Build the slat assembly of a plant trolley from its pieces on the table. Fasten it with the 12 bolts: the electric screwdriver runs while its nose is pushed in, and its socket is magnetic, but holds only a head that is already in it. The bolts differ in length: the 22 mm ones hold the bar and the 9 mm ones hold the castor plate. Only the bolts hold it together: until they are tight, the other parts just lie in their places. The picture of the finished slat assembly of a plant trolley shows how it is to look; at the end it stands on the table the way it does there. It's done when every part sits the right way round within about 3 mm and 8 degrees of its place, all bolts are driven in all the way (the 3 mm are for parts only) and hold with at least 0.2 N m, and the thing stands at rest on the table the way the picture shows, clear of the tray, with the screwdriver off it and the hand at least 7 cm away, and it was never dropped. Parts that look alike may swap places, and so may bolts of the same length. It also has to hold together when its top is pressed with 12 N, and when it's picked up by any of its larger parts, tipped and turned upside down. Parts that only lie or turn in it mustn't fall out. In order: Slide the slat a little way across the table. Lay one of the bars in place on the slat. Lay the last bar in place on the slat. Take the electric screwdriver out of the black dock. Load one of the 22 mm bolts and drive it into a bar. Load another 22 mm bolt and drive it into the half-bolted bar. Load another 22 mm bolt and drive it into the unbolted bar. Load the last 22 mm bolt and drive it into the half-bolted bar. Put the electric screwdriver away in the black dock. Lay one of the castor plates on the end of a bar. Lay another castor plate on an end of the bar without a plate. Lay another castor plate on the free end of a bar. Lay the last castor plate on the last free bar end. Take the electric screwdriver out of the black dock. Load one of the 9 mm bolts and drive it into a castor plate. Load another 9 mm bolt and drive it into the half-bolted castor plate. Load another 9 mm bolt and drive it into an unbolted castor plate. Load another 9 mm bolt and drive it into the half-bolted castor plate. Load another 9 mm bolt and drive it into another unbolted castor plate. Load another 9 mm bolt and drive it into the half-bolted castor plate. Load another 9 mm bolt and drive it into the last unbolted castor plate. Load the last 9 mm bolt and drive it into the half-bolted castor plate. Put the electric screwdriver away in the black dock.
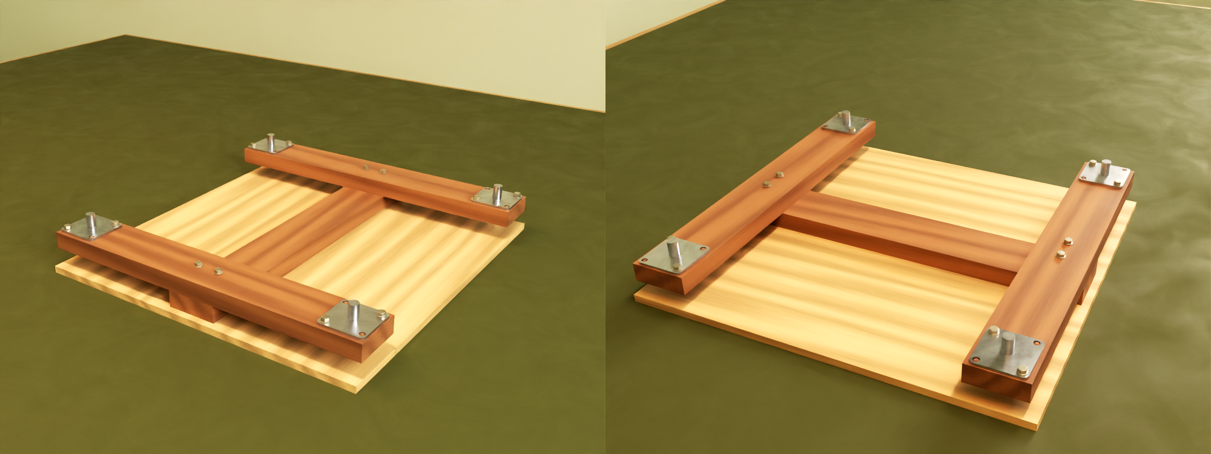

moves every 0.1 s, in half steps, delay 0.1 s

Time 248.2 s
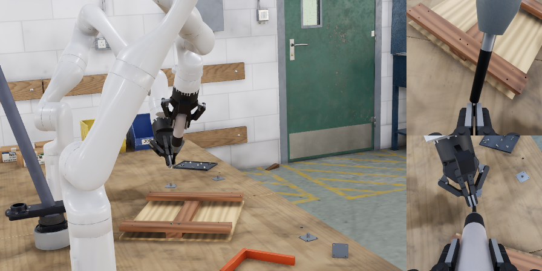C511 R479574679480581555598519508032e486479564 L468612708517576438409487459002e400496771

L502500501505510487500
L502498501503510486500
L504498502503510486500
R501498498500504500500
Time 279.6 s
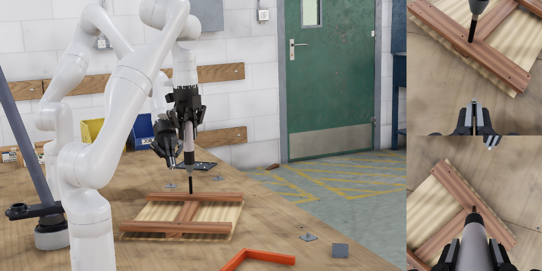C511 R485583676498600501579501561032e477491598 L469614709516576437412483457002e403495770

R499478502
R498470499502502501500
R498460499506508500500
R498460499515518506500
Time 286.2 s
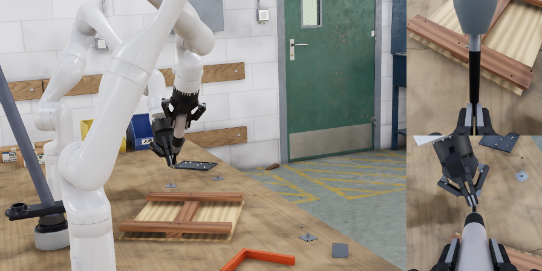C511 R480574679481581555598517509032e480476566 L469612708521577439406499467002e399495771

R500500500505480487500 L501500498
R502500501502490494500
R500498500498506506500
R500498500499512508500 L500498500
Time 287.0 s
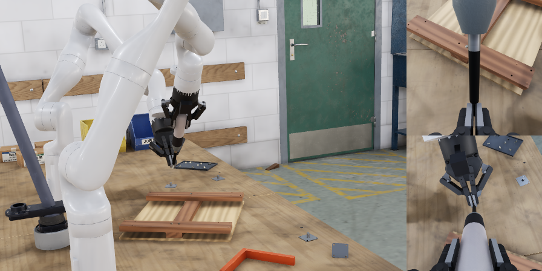C511 R480574679481581555598513515032e481477565 L470612708521577439405500467002e399495771

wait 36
L500502500498500499514
L500502500498500499506
L500500500500500500500
hold
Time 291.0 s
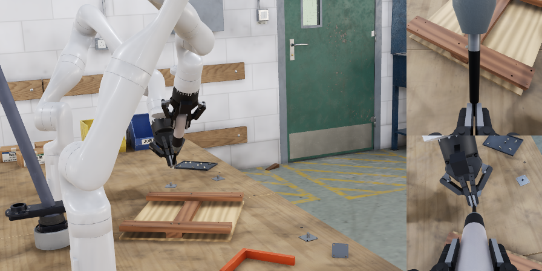C511 R480574679481581555598513515032e481477565 L470612708521576439406500467011e399496772

hold
R501496498
R502490494 L499500502
R505482489 L497498507
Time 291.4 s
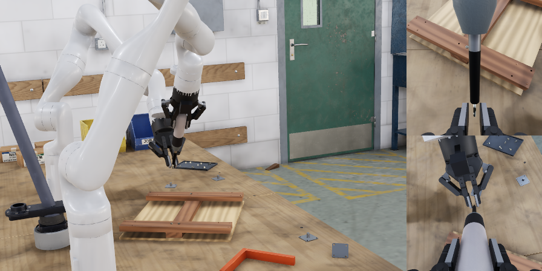C511 R480574679481581555598513515032e481477565 L470612708521577439405500467012e399495771

R505478487499498497500 L496494516
R508484492494494493500 L493490521
R510488497486488488500 L496490524502500501500
R514492497479482483500 L514498529509500504500
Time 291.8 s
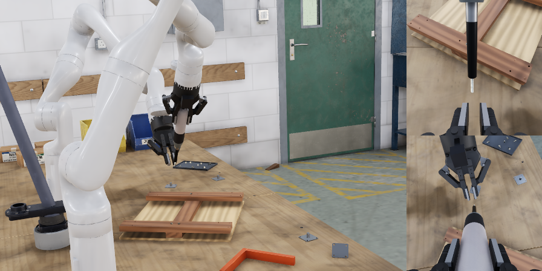C511 R481570677482585549598510519032e479475566 L469610712521577440406500467012e396494771

R517490496476478479500 L532504533517500505510
R519490495472476478500 L553508539525500508500
R519488497472474480500e487520568 L565510546530500510500
R519490497471474482500e480524576 L570510550534502512500
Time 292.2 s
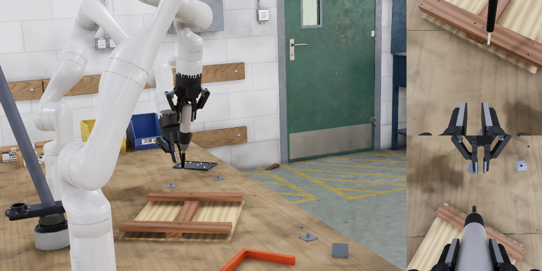C511 R485569676488594531595501532032e477477574 L477612719517585451406500467023e403491765

R519492497471472482500e474526578 L571510553536500513500
R516496498472472484500 L575510555536500513500
R514502497473476487500 L576512557537500511500
R512518498480484492500 L576514557539500512500
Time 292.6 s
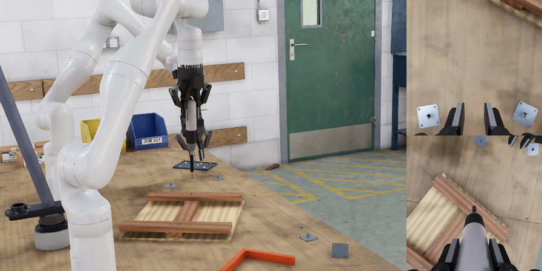C511 R488567676496600508586499551032e473484590 L492614730509596473405500467022e421488752

R507530499489490495500 L570520555536500513500
R504530500 L560536544530500510500
R500522500 L542556535523500507500
R500514500 L524556516514500503500
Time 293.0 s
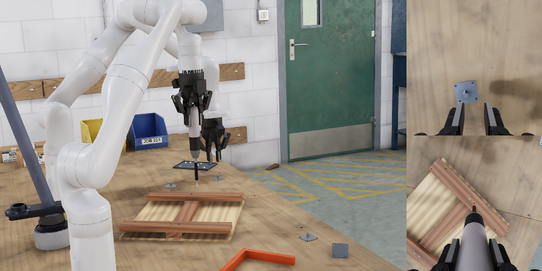C511 R490573676499600501583501556032e474489598 L507622742500600497405499467022e443495741

R501510498 L508546508
R500504500 L502526501
hold
hold
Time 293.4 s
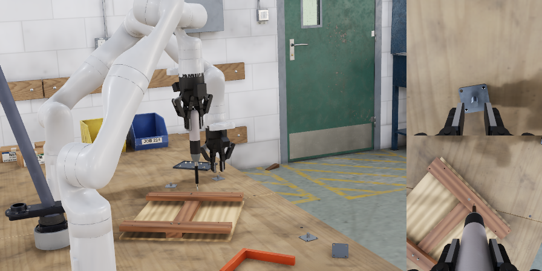C511 R490575675499600501583501556032e474489598 L508628742500600499406500467022e447498740

hold
hold
hold
hold
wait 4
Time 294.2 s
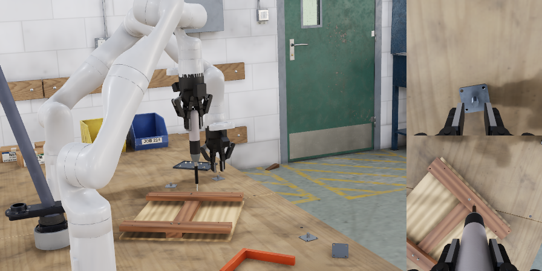C511 R490575675499600501583501556032e474489598 L508628742500600499406500467022e447498740

hold
hold
hold
hold
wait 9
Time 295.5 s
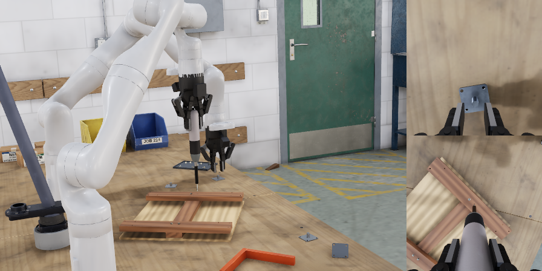C511 R490575675499600501583501556032e474489598 L508628742500600499406500467022e447498740

hold
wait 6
R500500500
R500506500
R500510500
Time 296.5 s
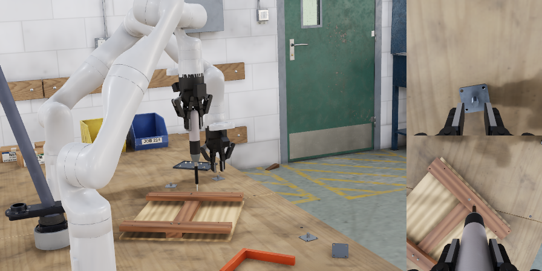C511 R490575675499600501583501556032e474489598 L508628742500600499406500467022e447498740

R502510501
R502506501
R500504500
hold
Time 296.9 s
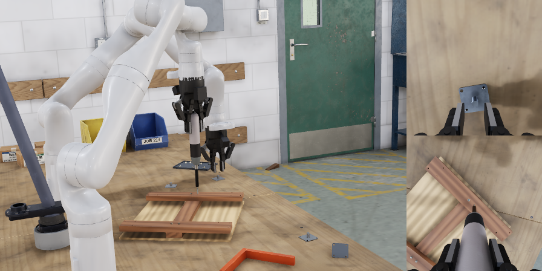C511 R490578675499600501583501556032e474489598 L508628742500600499406500467022e447498740

R500500500
R500500500
R500502500
hold
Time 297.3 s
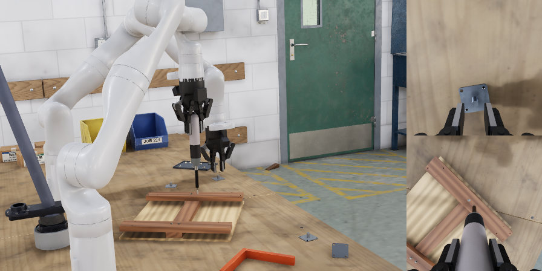C511 R490578675499600501583501556032e474489598 L508628742500600499406500467022e447498740

hold
hold
hold
hold
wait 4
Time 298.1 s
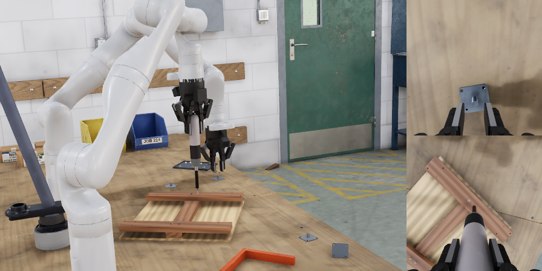C511 R490579675499600501583501556032e474489598 L508628742500600499406500467022e447498740

R500500500
R500504500
R500508500
R500510500
